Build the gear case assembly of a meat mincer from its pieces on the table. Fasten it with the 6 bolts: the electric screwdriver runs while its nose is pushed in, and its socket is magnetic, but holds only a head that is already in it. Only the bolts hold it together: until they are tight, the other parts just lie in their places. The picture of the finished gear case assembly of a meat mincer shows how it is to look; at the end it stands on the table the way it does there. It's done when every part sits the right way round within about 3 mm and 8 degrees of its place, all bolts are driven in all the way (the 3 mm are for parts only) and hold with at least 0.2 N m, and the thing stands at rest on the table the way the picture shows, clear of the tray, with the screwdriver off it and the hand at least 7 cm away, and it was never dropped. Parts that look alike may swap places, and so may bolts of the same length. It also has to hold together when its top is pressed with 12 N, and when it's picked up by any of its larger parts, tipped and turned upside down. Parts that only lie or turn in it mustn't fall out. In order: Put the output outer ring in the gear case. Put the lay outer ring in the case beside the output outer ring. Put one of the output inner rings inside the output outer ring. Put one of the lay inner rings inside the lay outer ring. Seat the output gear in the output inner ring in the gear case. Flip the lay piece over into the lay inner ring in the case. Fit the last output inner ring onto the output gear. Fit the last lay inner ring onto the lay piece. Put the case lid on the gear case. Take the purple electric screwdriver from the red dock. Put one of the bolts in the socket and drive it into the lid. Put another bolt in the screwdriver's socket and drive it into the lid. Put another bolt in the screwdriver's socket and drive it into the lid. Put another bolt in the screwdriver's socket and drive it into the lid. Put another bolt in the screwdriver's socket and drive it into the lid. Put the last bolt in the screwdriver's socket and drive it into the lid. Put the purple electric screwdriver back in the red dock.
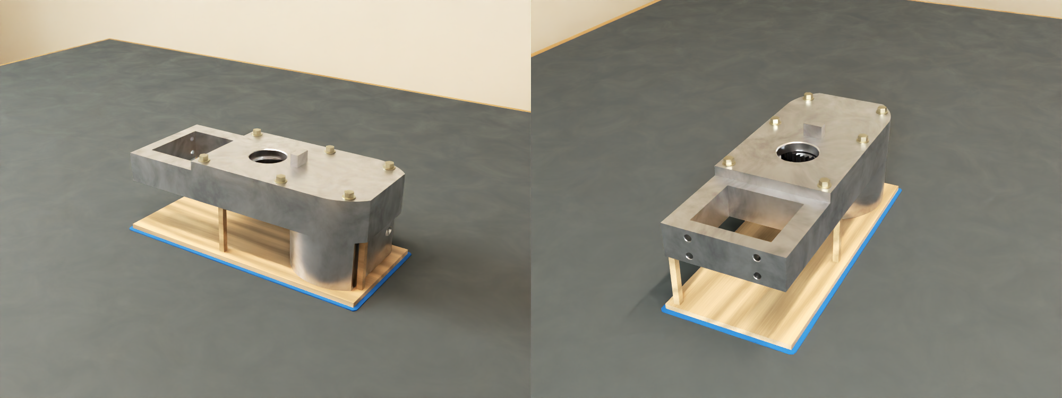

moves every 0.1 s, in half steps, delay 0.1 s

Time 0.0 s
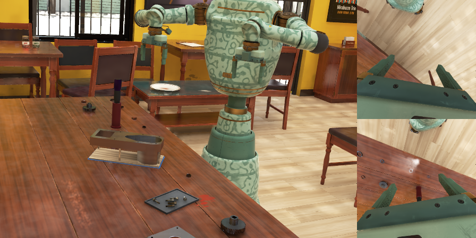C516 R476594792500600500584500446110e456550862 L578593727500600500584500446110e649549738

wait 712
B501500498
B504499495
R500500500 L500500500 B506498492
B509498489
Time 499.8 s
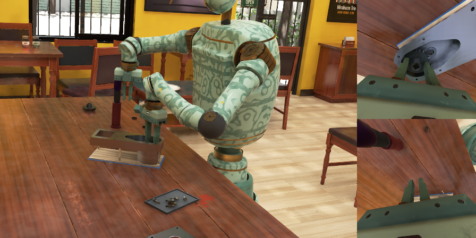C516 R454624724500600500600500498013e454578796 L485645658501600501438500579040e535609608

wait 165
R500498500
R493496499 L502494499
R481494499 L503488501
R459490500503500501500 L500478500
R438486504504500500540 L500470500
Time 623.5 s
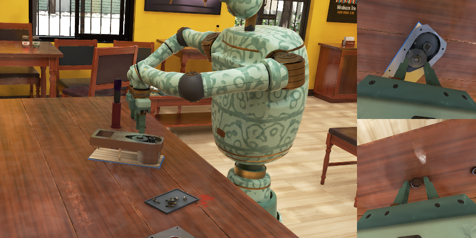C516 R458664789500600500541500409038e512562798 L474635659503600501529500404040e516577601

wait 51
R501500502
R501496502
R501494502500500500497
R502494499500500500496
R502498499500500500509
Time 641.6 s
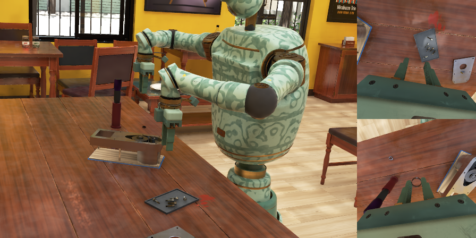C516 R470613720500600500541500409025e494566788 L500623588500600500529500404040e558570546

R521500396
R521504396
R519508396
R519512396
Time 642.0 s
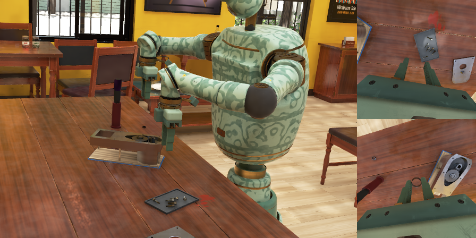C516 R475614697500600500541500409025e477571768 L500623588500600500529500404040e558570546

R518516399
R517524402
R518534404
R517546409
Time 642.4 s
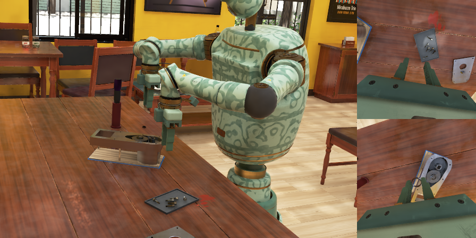C516 R478617676500600501541500409025e468574746 L500623588500600500529500404040e558570546

R513556423
R511562440e509556445
R508560459
R504550478
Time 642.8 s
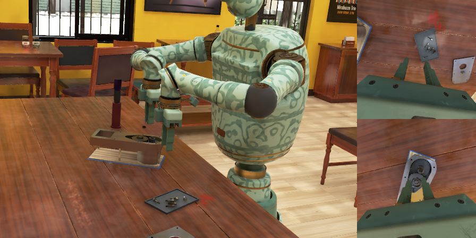C516 R482628659500600500541500409025e467582729 L500623588500600500529500404040e558570546

R502534492
R502518499
R501508502
hold
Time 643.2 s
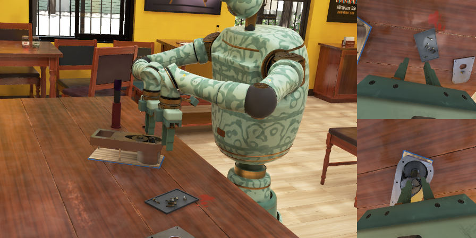C516 R482636656500600500541500409025e469588727 L500623588500600500529500404040e558570546

hold
hold
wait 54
R505502502
R512506505
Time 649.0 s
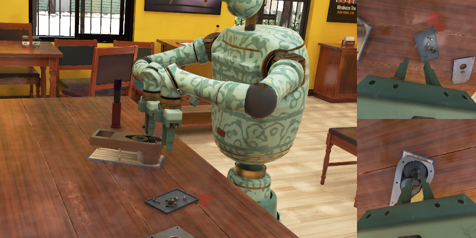C516 R482636656500600500541500409025e469588727 L500623588500600500529500404040e558570546

R515510508
R515512508
R510510506
R505508502
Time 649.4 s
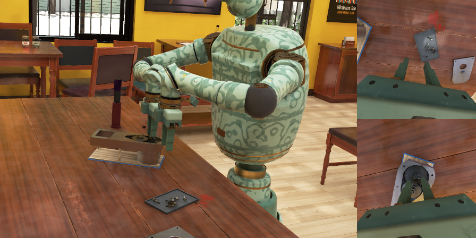C516 R485638657500600500540500409025e470590728 L500623588500600500529500404040e558570546

R503506501
R502504499
R502502499
R503502501
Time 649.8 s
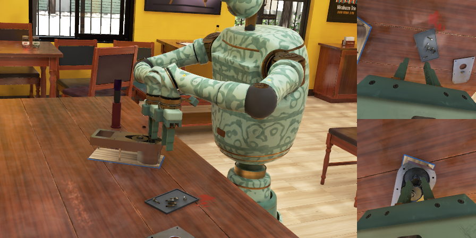C516 R485640657500600500541500409025e470591728 L500623588500600500529500404040e558570546

hold
R502500499
R499500498
hold
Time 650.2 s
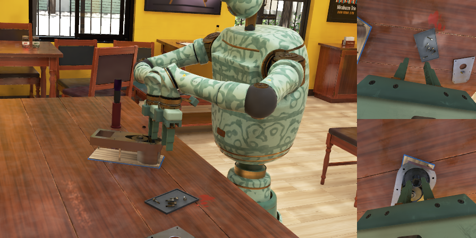C516 R486640657500600500541500409025e470591728 L500623588500600500529500404040e558570546

R500502500
R501502502
hold
R502502499
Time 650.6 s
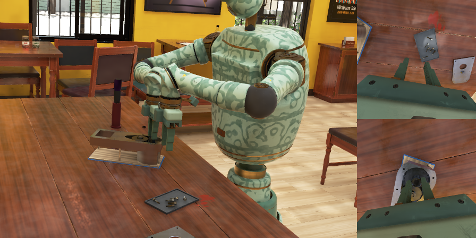C516 R485640657500600500541500409025e470591728 L500623588500600500529500404040e558570546

R502502499
R502502499
R500502500
hold
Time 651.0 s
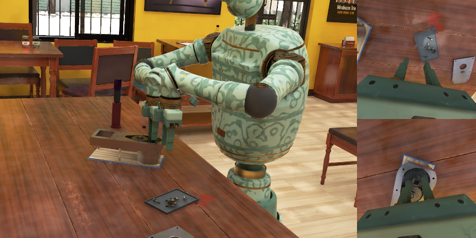C516 R485641657500600500541500409025e470591728 L500623588500600500529500404040e558570546

hold
hold
hold
hold
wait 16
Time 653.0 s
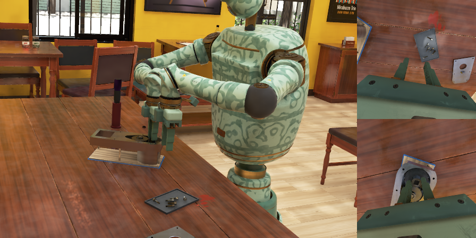C516 R485641657500600500541500409025e470592728 L500623588500600500529500404040e558570546

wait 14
R502498499
hold
hold
R501498502500500500515
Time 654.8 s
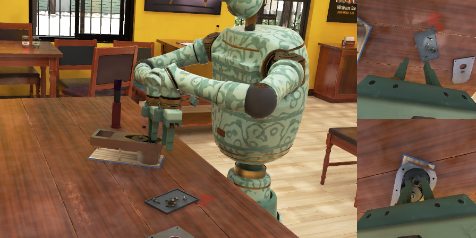C516 R485641657500600500541500409025e470591728 L500623588500600500529500404040e558570546

R501498502500500500511
hold
hold
hold
hold
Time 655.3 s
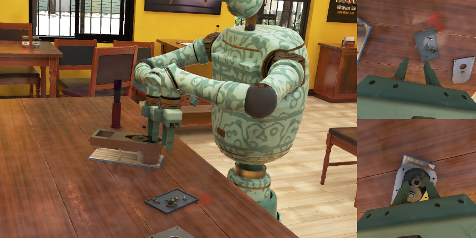C516 R485641657500600500541500409040e470591728 L500623588500600500529500404040e558570546

R502498499500500500506
hold
R500494500
R500486500e499498498
